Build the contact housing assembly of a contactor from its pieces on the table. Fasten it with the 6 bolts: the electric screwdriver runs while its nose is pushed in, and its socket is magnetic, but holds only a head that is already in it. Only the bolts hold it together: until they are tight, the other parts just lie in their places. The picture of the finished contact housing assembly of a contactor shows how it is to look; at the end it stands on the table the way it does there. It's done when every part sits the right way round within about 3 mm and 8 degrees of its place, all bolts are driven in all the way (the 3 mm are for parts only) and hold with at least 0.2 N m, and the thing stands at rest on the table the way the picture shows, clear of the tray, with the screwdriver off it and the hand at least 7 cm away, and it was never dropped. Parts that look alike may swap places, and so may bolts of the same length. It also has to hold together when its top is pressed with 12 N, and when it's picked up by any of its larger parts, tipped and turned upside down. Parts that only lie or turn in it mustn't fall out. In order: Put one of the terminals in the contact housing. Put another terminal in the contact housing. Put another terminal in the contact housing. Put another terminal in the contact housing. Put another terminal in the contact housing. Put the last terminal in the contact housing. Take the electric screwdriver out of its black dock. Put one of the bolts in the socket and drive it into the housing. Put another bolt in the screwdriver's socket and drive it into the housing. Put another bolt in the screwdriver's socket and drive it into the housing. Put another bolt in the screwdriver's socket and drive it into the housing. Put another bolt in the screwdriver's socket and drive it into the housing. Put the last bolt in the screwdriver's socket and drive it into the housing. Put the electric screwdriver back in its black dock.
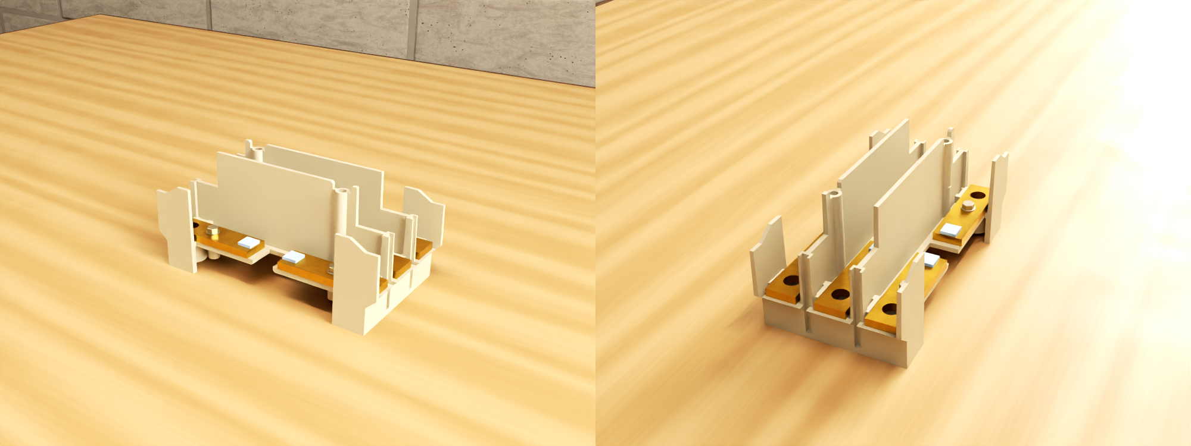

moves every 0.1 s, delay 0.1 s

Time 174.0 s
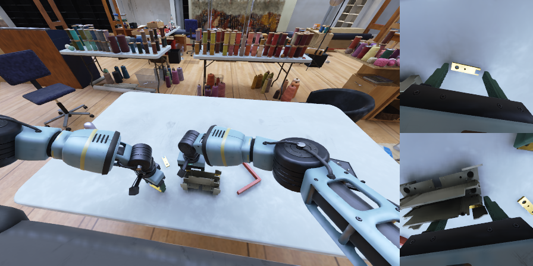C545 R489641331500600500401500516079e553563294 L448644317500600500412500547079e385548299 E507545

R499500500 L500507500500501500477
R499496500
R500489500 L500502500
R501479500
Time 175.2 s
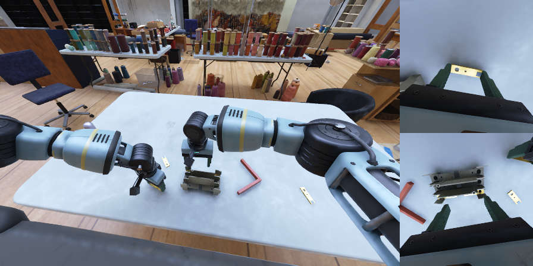C545 R497619329500600500400500503079e566550296 L450641317500600500411500546067e386547299 E507545

R549502490500478500500 L527463499500493500500e515481510
R550502491500478500500 L534467499499493500500
R550503492499478500500 L539476498499493500500
R550505491499478499500e542496482 L545486497500493501500
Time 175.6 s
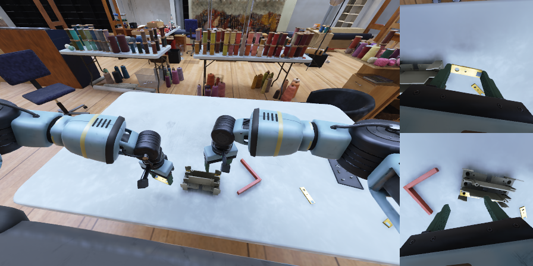C545 R518620325499600501404500471079e586548292 L461626317500600500408500538067e392540303 E507545

R550505490500478499500 L550492496500493500500
R549507490500479500500 L553497495500492500500
R548510491500479500500 L554500496500492500500e551504514
R548511492500478500500 L553501497500493500500
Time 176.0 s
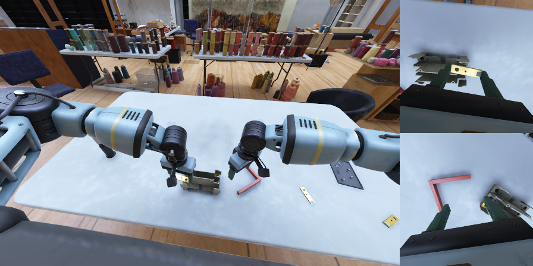C545 R540622321499600501419500442079e604547283 L482622315499600499404500527067e410540311 E507545

R547510493500478500500 L549502498500494499500
R548510492499478499500e528498475 L542503497500495499500
R548508492500478499500 L533502496501496499500
R547508491500478500500 L521503497e522501500
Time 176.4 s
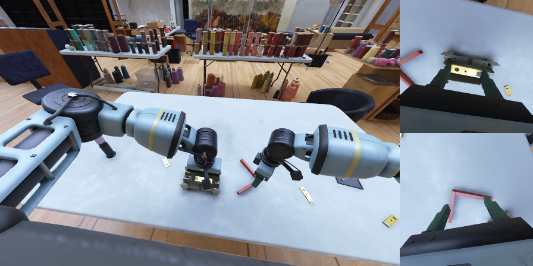C545 R560627318499600501442500419079e618547272 L503623313500600499402500518067e430543314 E507545

R547508491500477500500 L512503498
R549509490500477500500 L504502499500500500500
R549510490500478500500
R549511490500478499500e516499473
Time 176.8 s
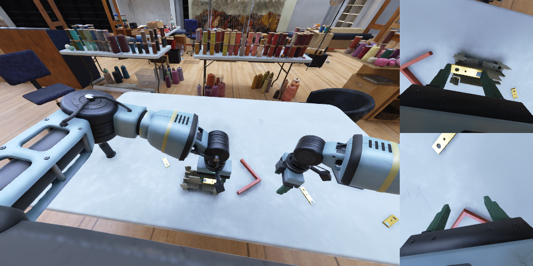C545 R581631314499600501473501404079e628547259 L509624312500600500401500516067e437544314 E507545

R548513490500478499500
R544512492500480500500
R539513494500483500500
R530515495500488500500
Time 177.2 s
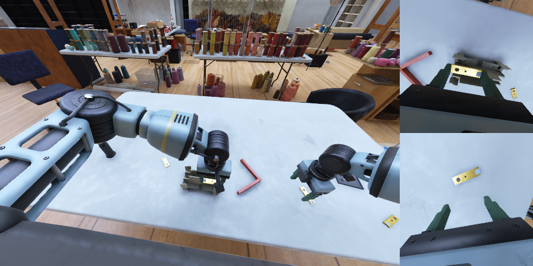C545 R602636310499600501504501400079e634547247 L509624312500600500401500516067e436543314 E507545

R521516496500494500500
R513513497500498499500
R507508498
R503504499
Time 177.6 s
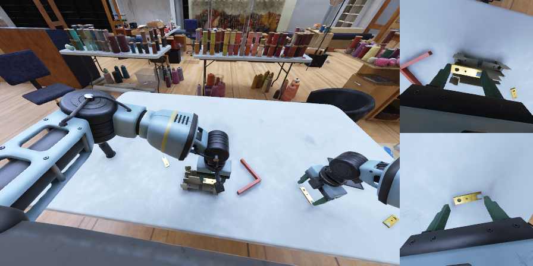C545 R611641308498600500515501401079e635549244 L509624312500600500401500516067e436543314 E507545

R501501500500500500500
hold
hold
hold
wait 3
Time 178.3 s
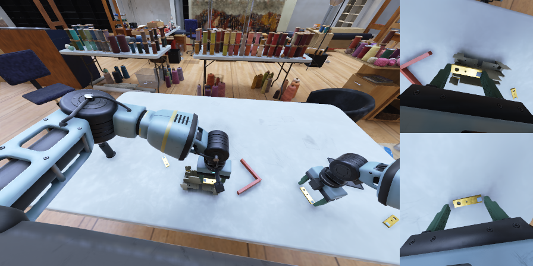C545 R613643308499600501516501401079e635550244 L509624312500600500401500516067e436543314 E507545

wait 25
L501502500499500500500
L501505499
L500508498
L499510499
L499511501
